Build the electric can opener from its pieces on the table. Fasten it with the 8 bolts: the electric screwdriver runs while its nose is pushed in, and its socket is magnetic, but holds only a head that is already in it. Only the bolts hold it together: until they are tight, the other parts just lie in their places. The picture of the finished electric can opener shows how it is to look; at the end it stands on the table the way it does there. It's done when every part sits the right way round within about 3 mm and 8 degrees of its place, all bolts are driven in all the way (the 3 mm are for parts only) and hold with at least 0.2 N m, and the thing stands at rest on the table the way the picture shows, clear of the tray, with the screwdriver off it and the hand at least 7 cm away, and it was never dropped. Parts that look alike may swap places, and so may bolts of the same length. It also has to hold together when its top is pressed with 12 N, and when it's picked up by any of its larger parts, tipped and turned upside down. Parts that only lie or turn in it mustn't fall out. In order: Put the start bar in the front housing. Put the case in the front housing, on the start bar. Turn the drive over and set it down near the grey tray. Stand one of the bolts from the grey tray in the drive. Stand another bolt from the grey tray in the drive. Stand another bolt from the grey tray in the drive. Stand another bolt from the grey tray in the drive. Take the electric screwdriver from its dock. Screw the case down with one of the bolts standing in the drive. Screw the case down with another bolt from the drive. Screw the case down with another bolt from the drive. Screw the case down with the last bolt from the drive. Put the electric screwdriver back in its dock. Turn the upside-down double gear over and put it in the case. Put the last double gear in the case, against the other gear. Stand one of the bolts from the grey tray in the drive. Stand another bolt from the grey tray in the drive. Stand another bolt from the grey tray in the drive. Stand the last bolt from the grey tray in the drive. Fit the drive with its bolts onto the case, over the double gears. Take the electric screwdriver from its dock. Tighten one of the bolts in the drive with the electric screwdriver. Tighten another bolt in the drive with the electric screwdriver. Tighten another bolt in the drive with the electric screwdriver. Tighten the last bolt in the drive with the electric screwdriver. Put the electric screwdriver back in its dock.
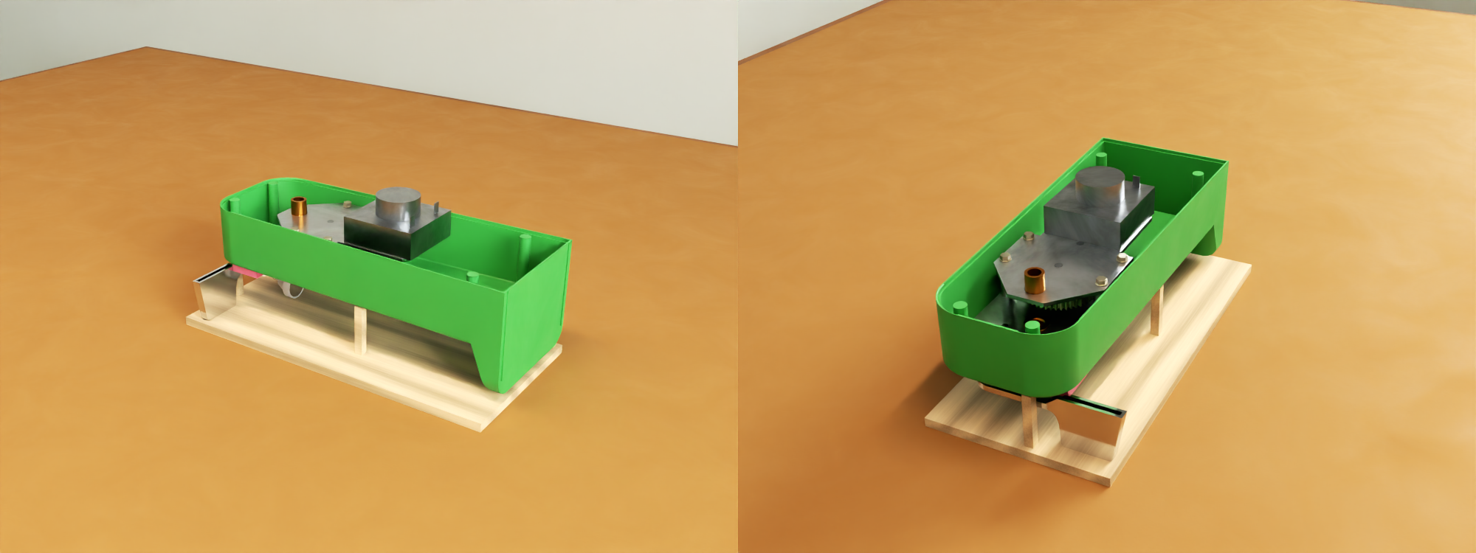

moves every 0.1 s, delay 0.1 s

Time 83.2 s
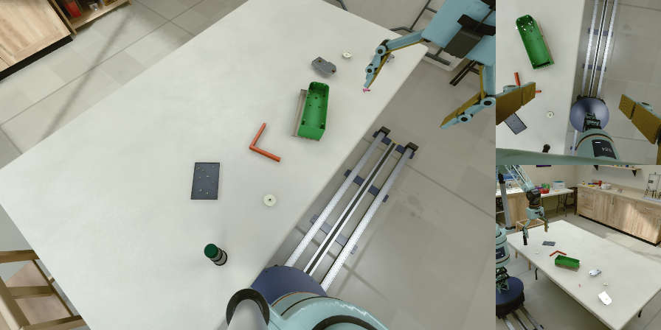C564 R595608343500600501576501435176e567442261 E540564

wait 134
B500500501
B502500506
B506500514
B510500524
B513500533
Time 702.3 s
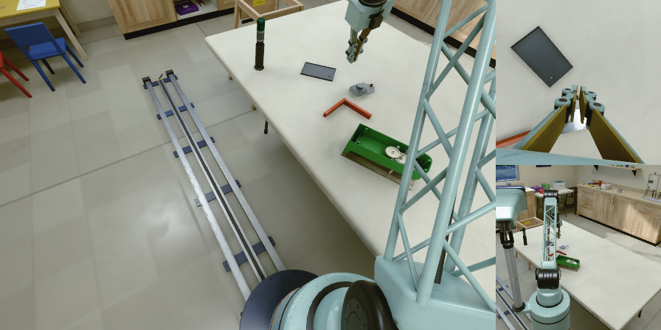C557 R612640476515598514591481536006e579496366 E502557

R516515485472494500500
R514520486474495501500
R514524486477495502500
R510527487482497502500
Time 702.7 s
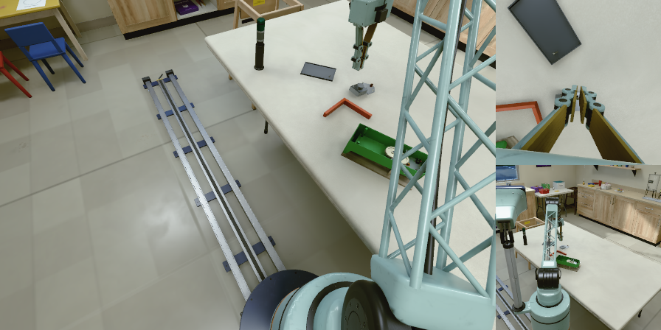C557 R618647470513597481588498548006e584518381 E502557

R507529489487499501500
R503524492492500500500
R501517495
R501508498
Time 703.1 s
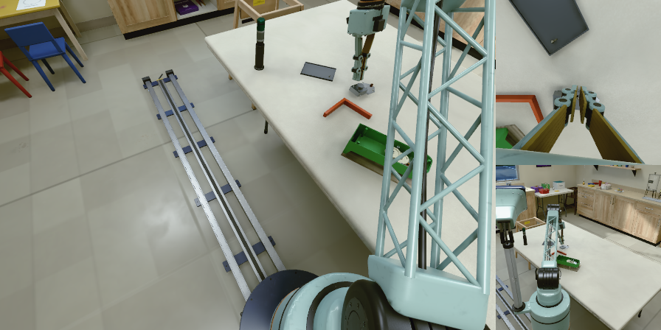C557 R620656466512594469587505549006e586531387 E502557

R501503499
hold
hold
hold
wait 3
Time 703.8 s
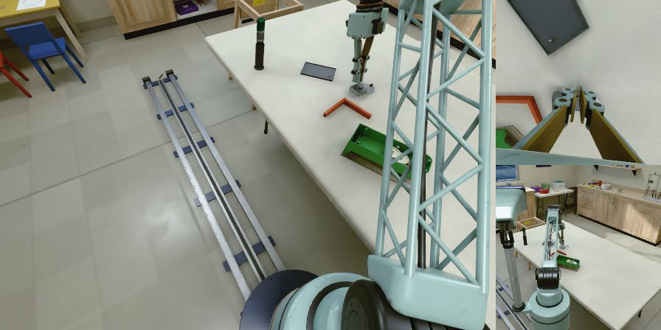C557 R620657466512594469587505549006e586531387 E502557

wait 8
R500501500
R501503501
R501504502
R501504502
R501503501
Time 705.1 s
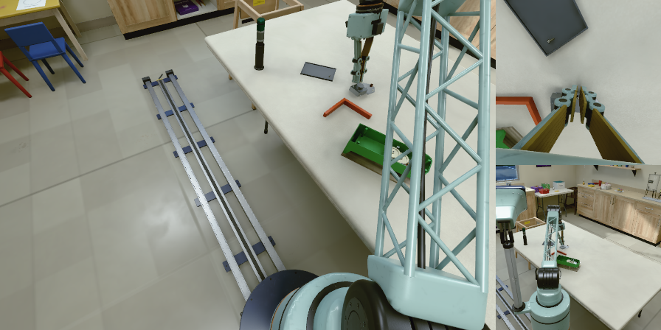C557 R620658467512594469587505549006e586533388 E502557

R502503500
R500503500
R497503500
hold
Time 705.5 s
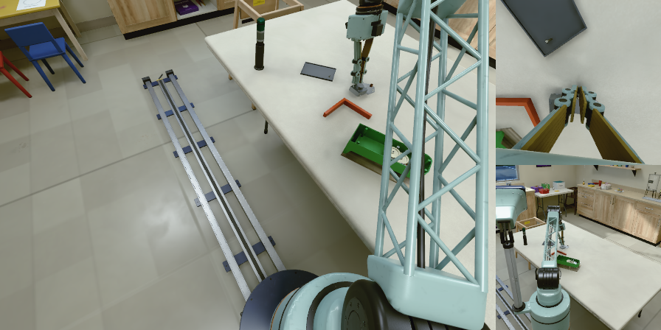C557 R620660467512594469587505549006e586533388 E502557

R500501498
R502500499
R500500501
hold
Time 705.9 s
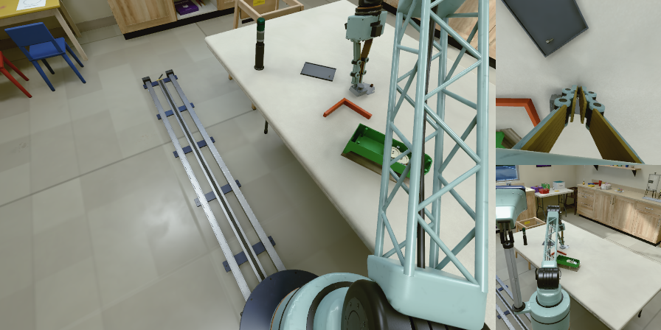C557 R620660467512594469587505549006e586533388 E502557

R499500499
hold
R501500501
hold
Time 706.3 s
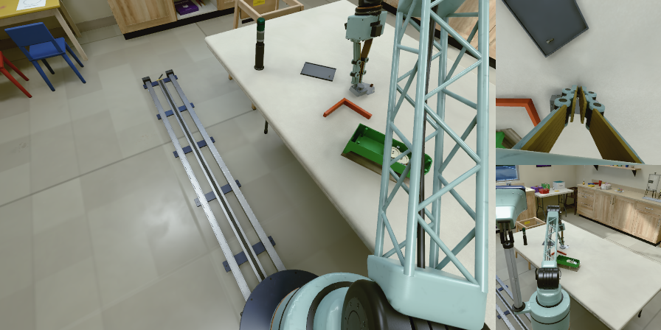C557 R620660467512594469587505549006e586533388 E502557

R499500500
hold
R500500500
hold
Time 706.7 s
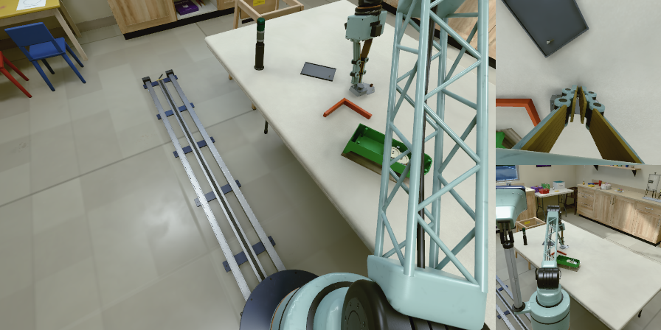C557 R620660467512594469587505549006e586533388 E502557

R501500501
hold
hold
hold
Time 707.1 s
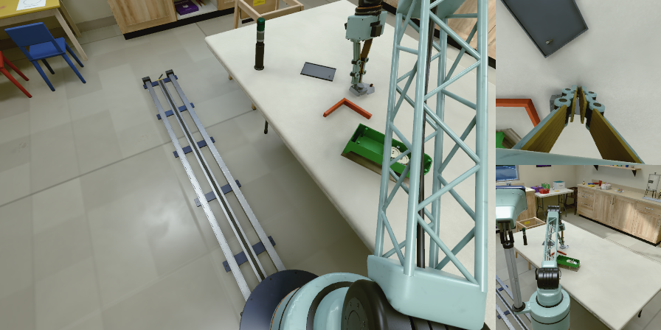C557 R620660467512594469587505549006e586533388 E502557

hold
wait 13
R500500500500500500505
hold
hold
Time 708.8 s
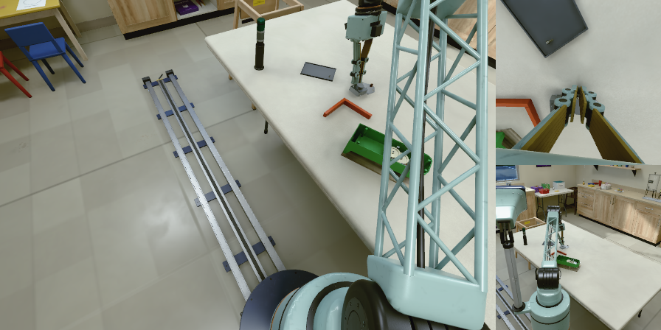C557 R620660467512594469587505549007e586533388 E502557

hold
hold
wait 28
R500496501
R498491504
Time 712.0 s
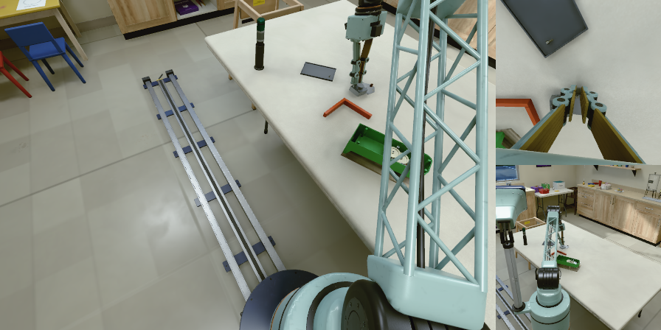C557 R620660467512594469587505549011e586533388 E502557

R495485506501502500507
R491482508502507500500
R487481509505514499500
R481485510507521499500
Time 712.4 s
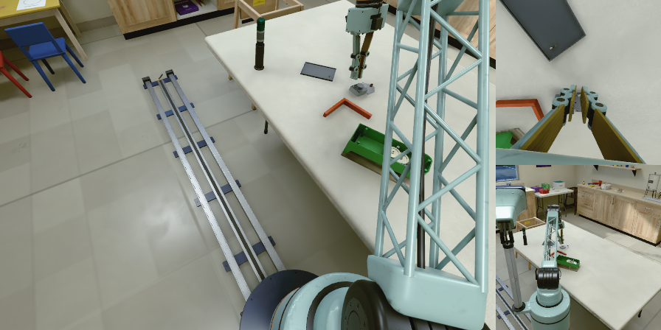C557 R617653470510595471592503540018e585531387 E502557

R478489509508525499500
R477493510509527499500
R477496509510528499500
R478498508510528499500
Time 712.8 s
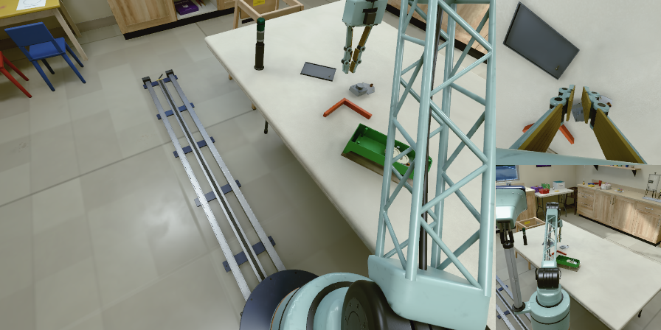C557 R608649474503598480600498503018e583523384 E502557

R478499507510527499500
R478501508510527499500
R478503507510525499500
R481506507509523499500
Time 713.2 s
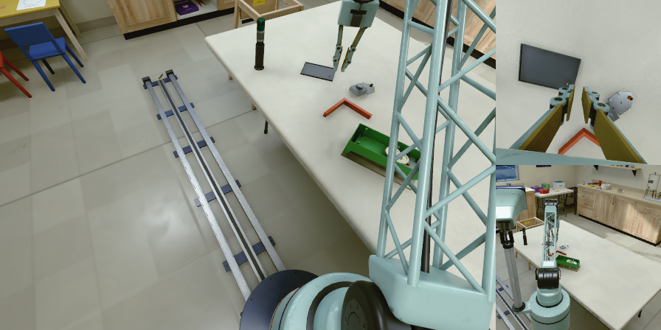C557 R599650477500600493594497465018e579514379 E502557

R484509505507518500500
R489514504505512500500
R494516502503506500500
R498514501
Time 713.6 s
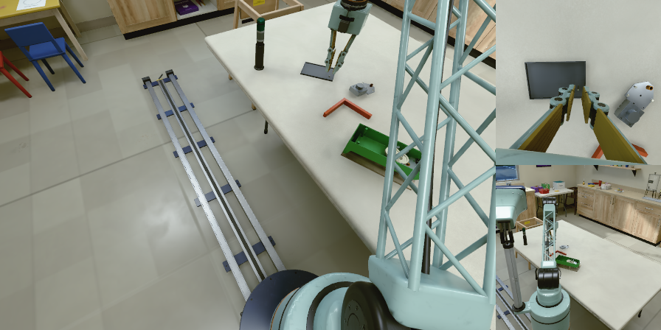C557 R594655479501600500585499447018e576512378 E502557

R500509500
hold
hold
hold
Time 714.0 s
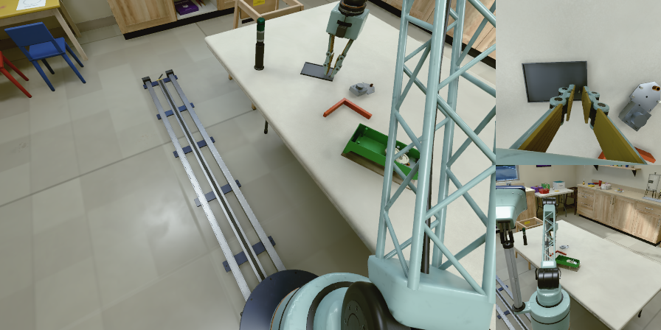C557 R594657479500600500585500447018e576513379 E502557

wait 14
R500502500
R500504500
R500506500
R500506500
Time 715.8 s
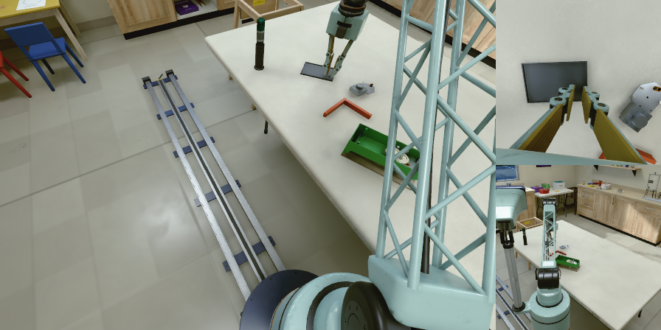C557 R594659479500600500585500447018e577513379 E502557

R499504501
R497501501
R496501502
R496500502
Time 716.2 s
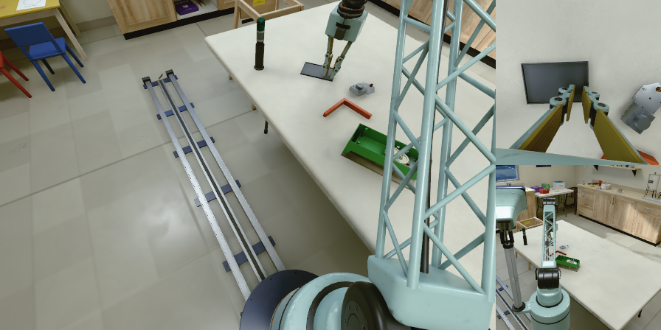C557 R593660479500600500585500447018e576514380 E502557

R497500503
R497499502
R497500502
R497499502
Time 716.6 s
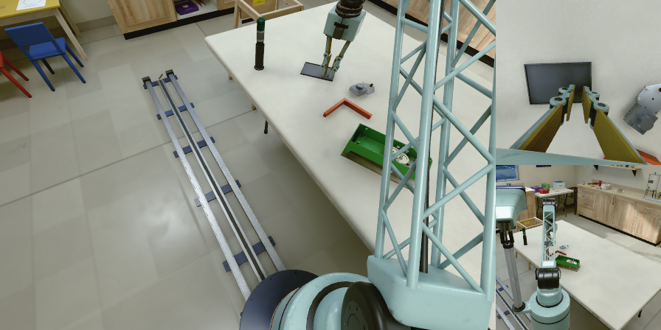C557 R592659480500600500585500447018e575515380 E502557

R498497502
R499495501
R500492499
R501491500
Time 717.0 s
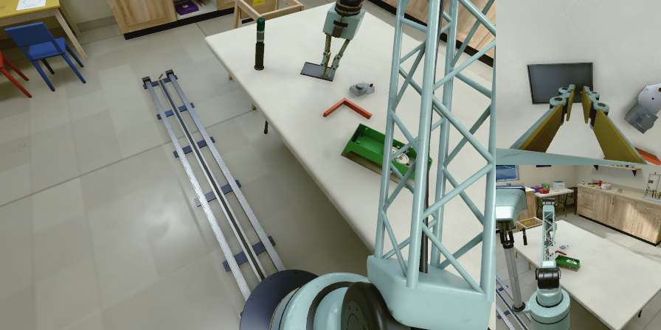C557 R591657480500600500585500447018e575514380 E502557

R504489504
R506486510
R507483512
R507484511
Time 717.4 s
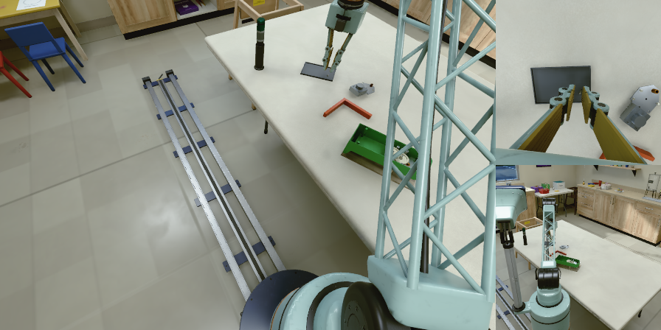C557 R593652483500600500585500447018e576514380 E502557

R505491507
hold
R500500500
hold
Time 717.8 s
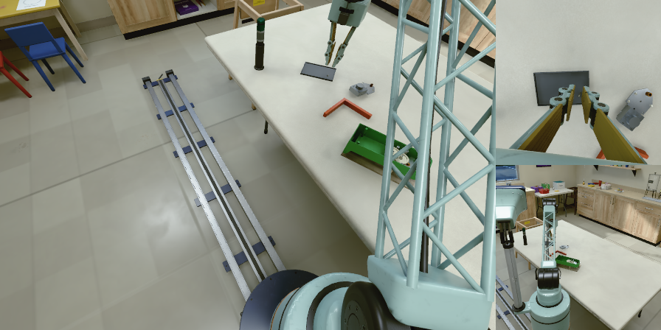C557 R594649485500600500585500447018e577515380 E502557

hold
hold
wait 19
R500500499499498499500
R499500498498495498500
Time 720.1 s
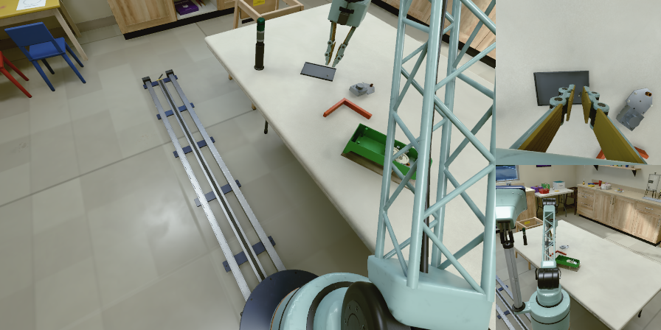C557 R594649485501600500586499448018e576515380 E502557

R498501498497490496494
R499501497495485494500
R498501497493480491500
R498501497491476489500
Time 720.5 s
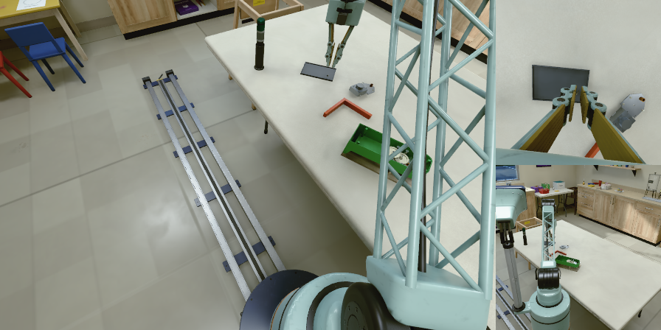C557 R594650484508600495594490467012e572517382 E502557

R498501497491473488500
R499501497491473488500
R499500497491473488500
R499501498490473487500
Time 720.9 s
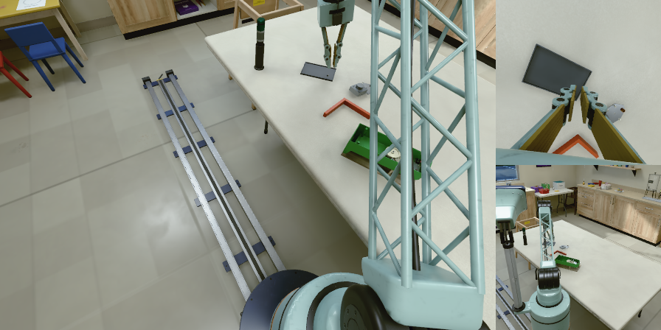C557 R593650483526596490596474506012e563520385 E502557

R499501498490473487500
R498500498491473487500
R499499497491473488500
R499500498491472488500
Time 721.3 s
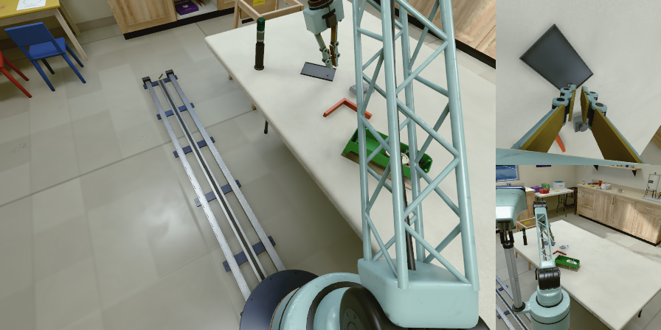C557 R593650482545589491581463545012e554520385 E502557

R499500498491472487500
R498500498491473487500
R498500498491473488500
R499501498491473489500
